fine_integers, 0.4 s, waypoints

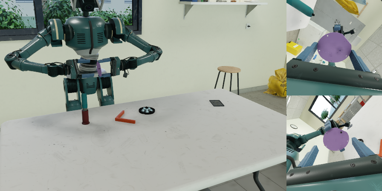R 390 -81 1096, -1 100 -3, 80 -1 -60, 97. L 388 -18 1085, -1 -100 -7, 32 -6 95, 93. Base. Camera 1933 -463 1491, -85 40 -34, 42 91 1
39020,-8130,109586,-14704,-7467,-7140,9739,38797,-1817,108455,16217,2580,-2526,9283,0,0,0

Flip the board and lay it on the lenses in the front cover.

39704,-9837,107342,-16268,-12276,-8049,6981,37935,7537,101144,20550,1166,-986,8770,-1,4,0
